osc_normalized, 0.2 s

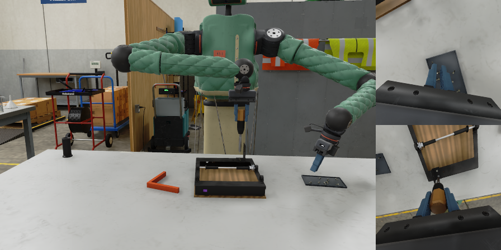R 579 57 227, 0 0 -100, 0 -100 0, 31. L 710 336 62, -9 -30 -95, -82 56 -10, 10. Camera 1870 -38 475, -97 -10 -21, -10 99 0

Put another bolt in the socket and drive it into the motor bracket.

[0.000, 0.000, 0.000, 0.000, 0.000, 0.000, 0.62, -0.001, 0.023, -0.045, 0.074, -0.122, -0.339, 0.81]
